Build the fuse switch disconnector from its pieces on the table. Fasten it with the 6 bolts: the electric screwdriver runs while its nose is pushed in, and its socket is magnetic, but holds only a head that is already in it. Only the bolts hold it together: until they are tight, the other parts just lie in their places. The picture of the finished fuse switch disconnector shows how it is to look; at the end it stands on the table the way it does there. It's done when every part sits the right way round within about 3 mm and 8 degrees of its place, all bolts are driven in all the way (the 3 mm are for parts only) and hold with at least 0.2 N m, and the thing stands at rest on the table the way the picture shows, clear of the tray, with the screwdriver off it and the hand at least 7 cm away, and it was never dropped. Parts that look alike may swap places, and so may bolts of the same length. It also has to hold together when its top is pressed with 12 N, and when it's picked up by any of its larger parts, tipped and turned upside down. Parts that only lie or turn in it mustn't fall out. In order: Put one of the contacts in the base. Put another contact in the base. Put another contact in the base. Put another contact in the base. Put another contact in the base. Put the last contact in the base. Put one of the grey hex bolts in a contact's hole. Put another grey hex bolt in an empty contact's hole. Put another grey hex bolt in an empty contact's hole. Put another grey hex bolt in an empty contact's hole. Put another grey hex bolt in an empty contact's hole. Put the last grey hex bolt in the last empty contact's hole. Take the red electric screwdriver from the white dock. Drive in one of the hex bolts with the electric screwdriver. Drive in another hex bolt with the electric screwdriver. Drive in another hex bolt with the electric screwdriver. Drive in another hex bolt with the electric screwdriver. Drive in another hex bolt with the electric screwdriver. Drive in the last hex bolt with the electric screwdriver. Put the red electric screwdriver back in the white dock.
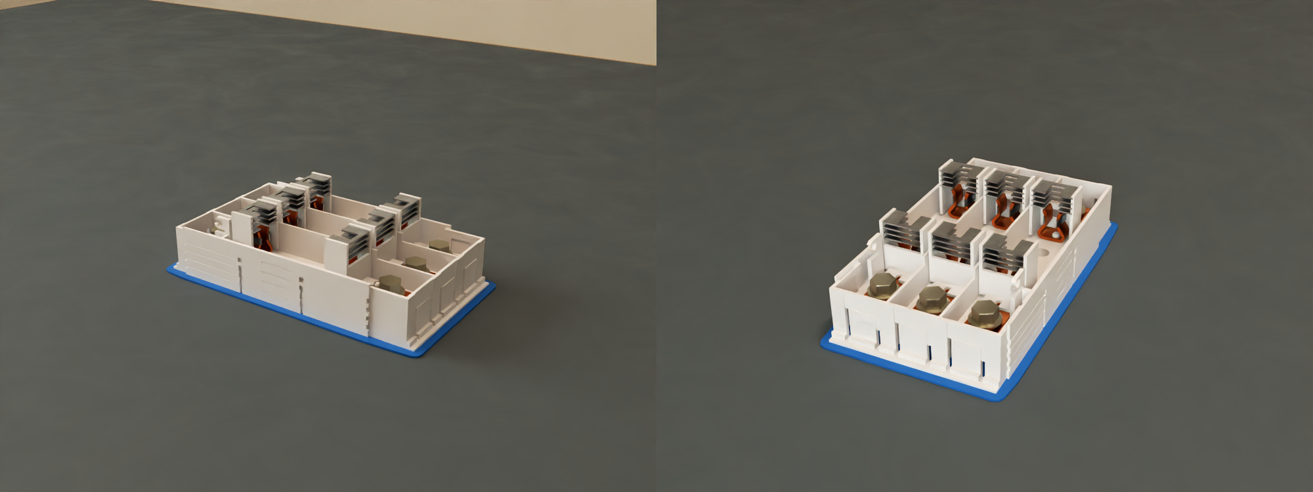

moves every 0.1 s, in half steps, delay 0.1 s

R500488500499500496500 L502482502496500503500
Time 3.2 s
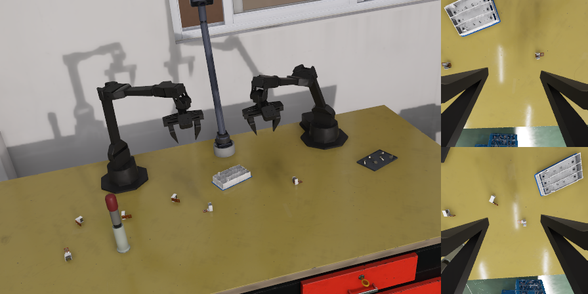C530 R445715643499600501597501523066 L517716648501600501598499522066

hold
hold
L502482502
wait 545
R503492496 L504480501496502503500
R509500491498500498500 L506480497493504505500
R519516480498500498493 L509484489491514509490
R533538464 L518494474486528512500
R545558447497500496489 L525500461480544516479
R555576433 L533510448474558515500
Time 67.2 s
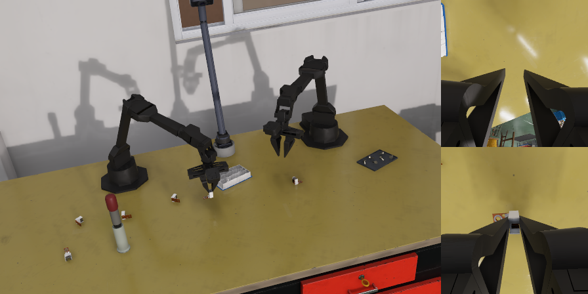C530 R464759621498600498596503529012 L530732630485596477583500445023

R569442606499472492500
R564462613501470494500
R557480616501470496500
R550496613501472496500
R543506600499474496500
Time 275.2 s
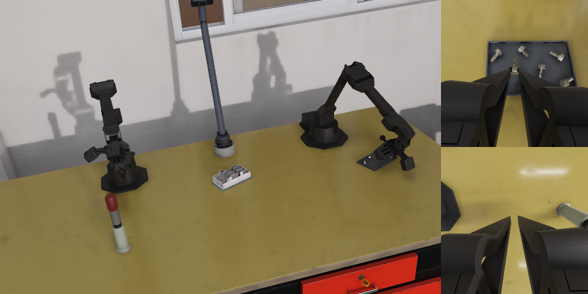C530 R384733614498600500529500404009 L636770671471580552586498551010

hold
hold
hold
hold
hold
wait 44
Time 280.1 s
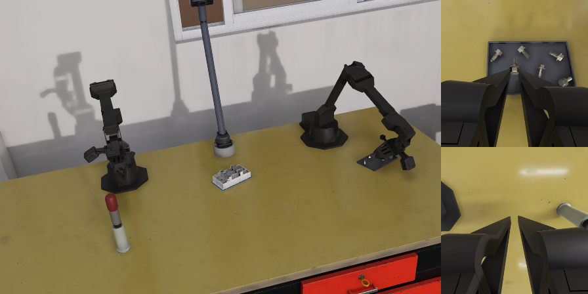C530 R384733614498600500529500404009 L636770671471581552586498551010

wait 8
L504478486493500495500
L501474480491504493500
L487468460488512484500
L470458436485520476500
L449448409480530467500
L431438392474536464500
L418434386470538464500
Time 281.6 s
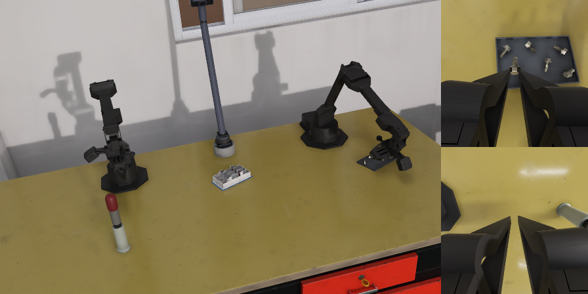C530 R384733614498600500529500404009 L632768664482584551589492544010

L410430389468538466500
L405434397466536467500
L398438402463536471500
L389456409463534475500
L382474414464534479500
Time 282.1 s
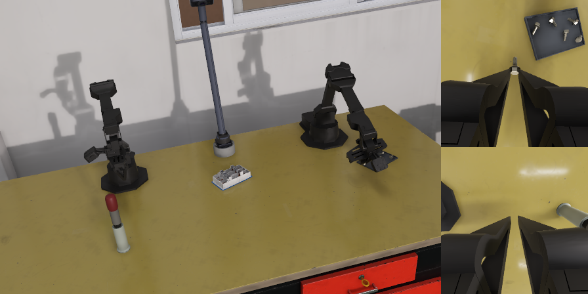C530 R384733614498600500529500404009 L613760645514591538595476522010

L377482421466534483500
L370482429465534487500
L365482436465532489500
L360478443465532491500
L359476453464532495500
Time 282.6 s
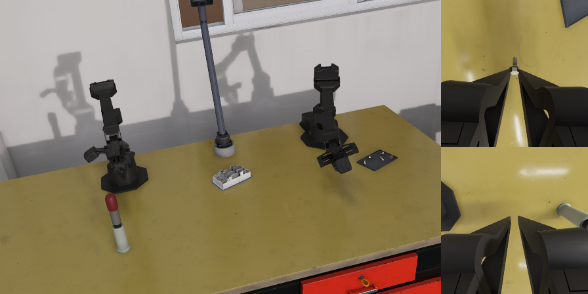C530 R384733614498600500529500404009 L588758631531594514595468506010

L356474461466532498500
L355472469466530500500
L352470477467530502500
L350468486467530506500
L351466495469530508500
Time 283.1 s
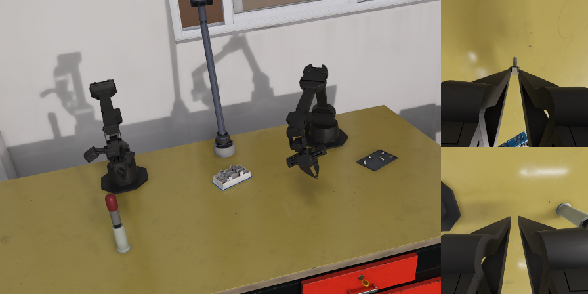C530 R384733614498600500529500404009 L559756625534593488594465493010

L350464503469530508500
L352462509470530510500
L350464519470530512500
L351466525472528512500
L355470531474528515500
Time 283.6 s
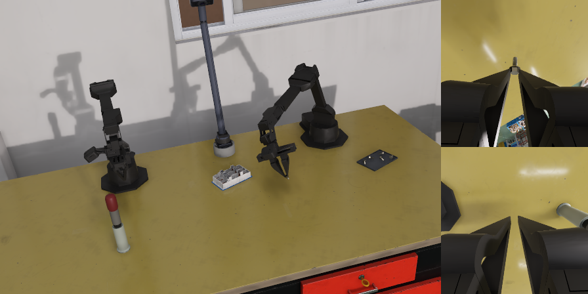C530 R384733614498600500529500404009 L530753628524591465592467479010

L356476538476528515500
L359486548478528517500
L363494557478528515500
L366498565480528517500
L372500572482528516500
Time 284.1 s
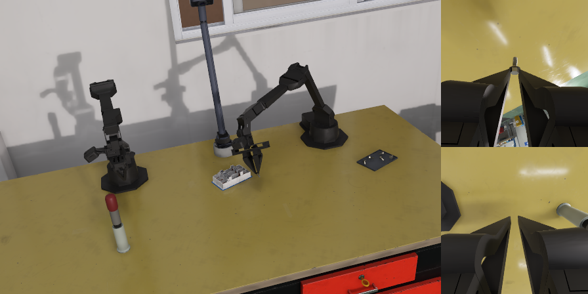C530 R384733614498600500529500404009 L502751637508586449590472467010

L379502579486528516500
L382500583486528518500
L388498588487528519500
L391498593489528519500
L404504586492526517500
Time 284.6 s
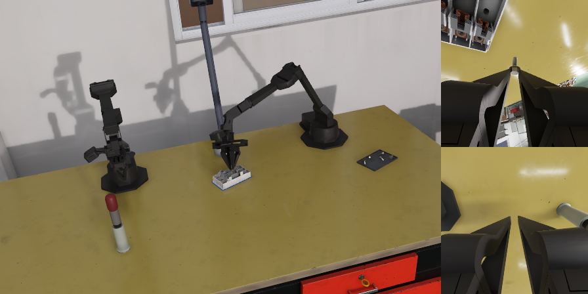C530 R384733614498600500529500404009 L478753653489580441585478453010

L422514574492522515500
L447524552495516509500
L468532528
L487528510
L494518501
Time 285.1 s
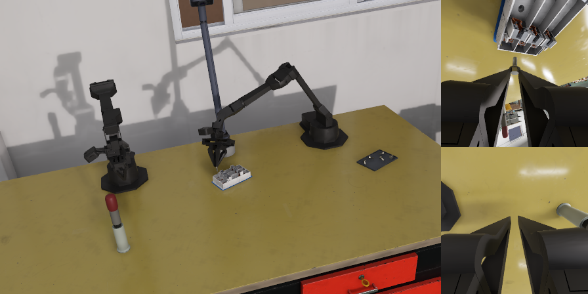C530 R384733614498600500529500404009 L463758667474577441580482442010

L496506499497502504500
hold
L498494500
hold
hold
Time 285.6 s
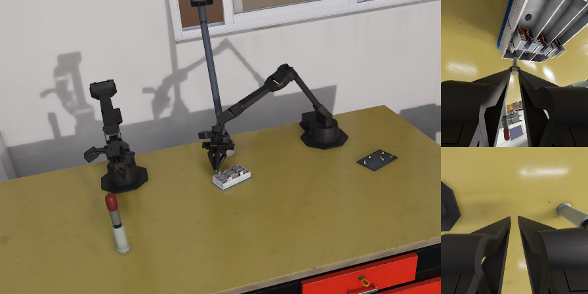C530 R384733614498600500529500404009 L463762668474576441579482442010

hold
hold
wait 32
L498490498
L501498496499500504500
L501502494
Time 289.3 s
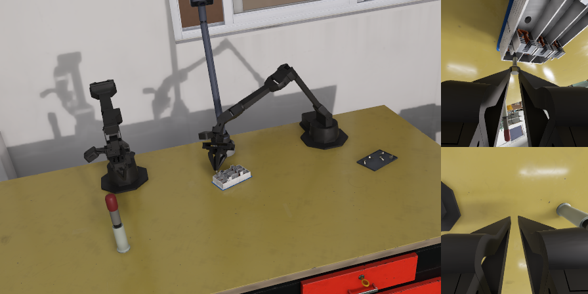C530 R384733614498600500529500404009 L463762668474576441579482442010

L501506494
L501506492
L501504494
L498500498
L496498501
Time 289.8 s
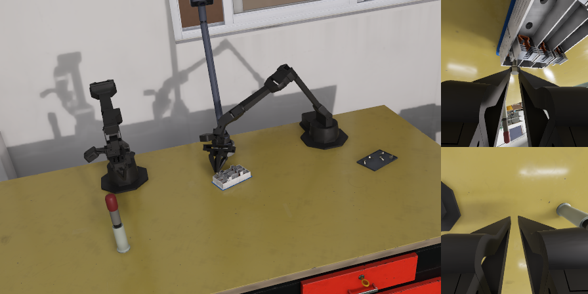C530 R384733614498600500529500404009 L463765668473577441579483442010

L496498503
hold
L495494505
hold
L496492503
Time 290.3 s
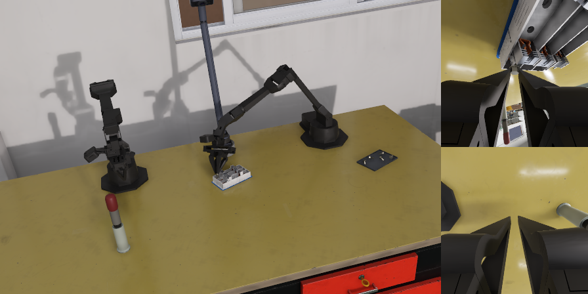C530 R384733614498600500529500404009 L463766668473576441580483442010

hold
hold
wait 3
L494476499499500506500
L494458497499500510500
L495452495500500512500
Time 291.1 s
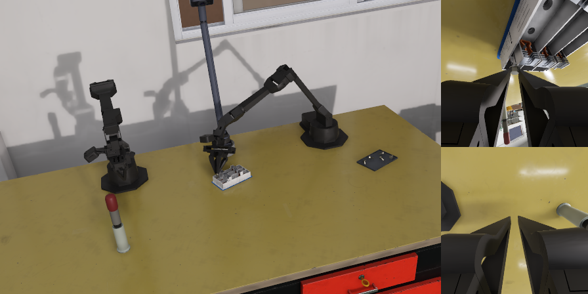C530 R384733614498600500529500404009 L463766668473577441580483442010

L495450493500500514500
L495450493502500514500
L497454492502500514500
L497458492502500514500
L497458492502500514500
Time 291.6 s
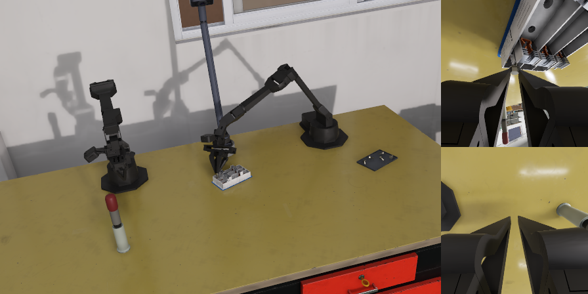C530 R384733614498600500529500404009 L463765668471577443580488442010

L497458494502500514500
hold
hold
L494458497
hold
hold
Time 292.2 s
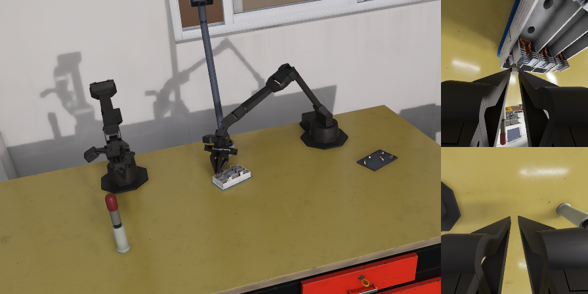C530 R384733614498600500529500404009 L464766667469578445581492442010

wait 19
L495456495
L493450495497500510500
L492448497
hold
L494460499
L496480501497500506500
L496492501497500504500
hold
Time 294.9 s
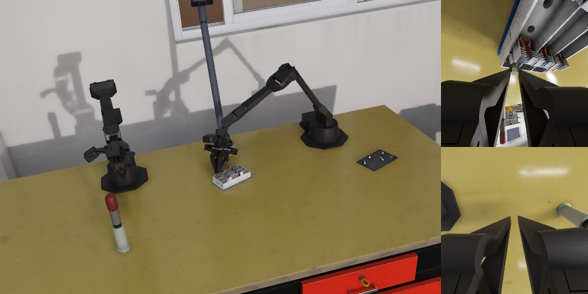C530 R384733614498600500529500404009 L464765667468578445581492442010

L494492503500502502500
hold
L494494503
hold
hold
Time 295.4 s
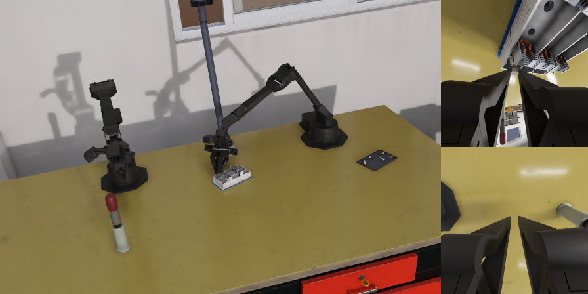C530 R384733614498600500529500404009 L464766668468578446581492442010

hold
L494488501
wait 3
L494486501
L492480499497500504500
L490476497
L490476497496500501500
L488478496494500499500
L488480498494500499500
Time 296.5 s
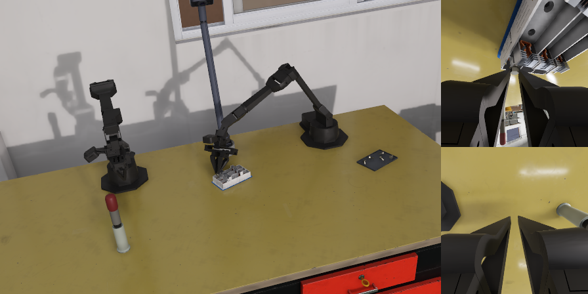C530 R384733614498600500529500404009 L464766667469578445581492442010

L490478499494500501500
L492466497495500505500
L493458495497500510500
L495458493498500512500
L495458493500500514500
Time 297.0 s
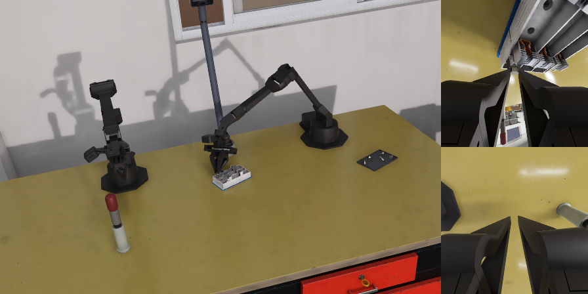C530 R384733614498600500529500404009 L464766668471577444581489442010

hold
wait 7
L495456495
L493452495
L490440497495500509500
L488426496493500507500
